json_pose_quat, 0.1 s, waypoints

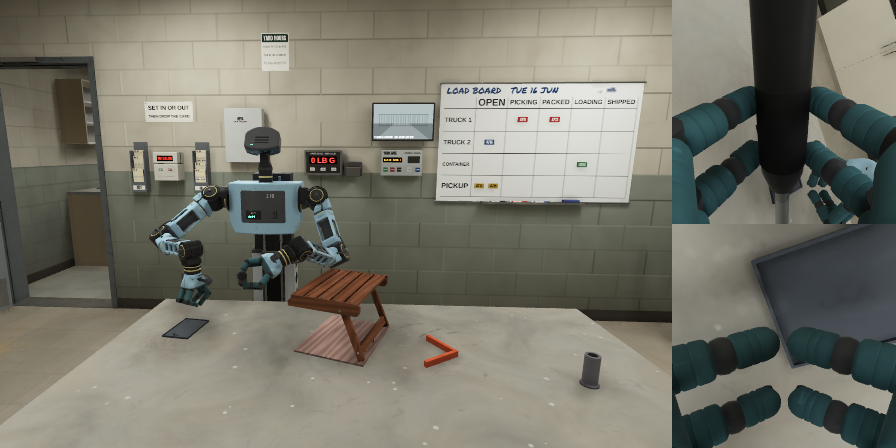R 461 -181 57, -1 0 -100, 91 -42 -1, 3, tips 19 -10 109, 19 10 109, -19 10 109, -19 -10 109. L 594 46 210, 48 -79 -38, -31 -56 77, 21, tips 19 19 130, 19 -19 130, -19 -19 130, -19 19 130. Base. Camera 1825 425 625, -98 -6 -18, -6 100 0
{"right": {"position": [0.461, -0.181, 0.057], "rotation": [0.004, -0.843, -0.538, 0.003], "gripper": 0.003, "thumb": [0.019, -0.010, 0.109], "index": [0.019, 0.010, 0.109], "middle": [-0.019, 0.010, 0.109], "ring": [-0.019, -0.010, 0.109]}, "left": {"position": [0.594, 0.046, 0.210], "rotation": [0.467, 0.832, -0.018, 0.300], "gripper": 0.021, "thumb": [0.019, 0.019, 0.130], "index": [0.019, -0.019, 0.130], "middle": [-0.019, -0.019, 0.130], "ring": [-0.019, 0.019, 0.130]}, "base": [0.000, 0.000, 0.000]}

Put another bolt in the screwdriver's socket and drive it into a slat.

{"right": {"position": [0.465, -0.181, 0.056], "rotation": [0.004, -0.804, -0.595, 0.003], "index": [0.019, 0.011, 0.109], "middle": [-0.019, 0.011, 0.109]}, "left": {"position": [0.589, 0.071, 0.236], "rotation": [0.467, 0.813, -0.069, 0.341], "gripper": 0.006, "thumb": [0.019, -0.003, 0.121], "index": [0.018, 0.016, 0.110], "middle": [-0.020, 0.016, 0.109], "ring": [-0.020, -0.017, 0.108]}, "base": [0.000, -0.001, 0.001]}
